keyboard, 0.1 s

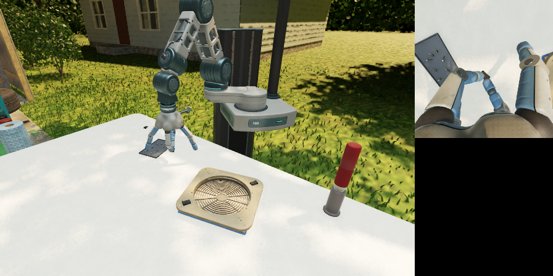R -149 450 782, -2 100 4, -3 4 -100, 4, tips 0 -14 157, 97 0 156, 0 10 158, -97 0 156. Base. Camera 523, 0 47 88, 100 0 0

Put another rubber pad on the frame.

> d16 s13 q3 x4
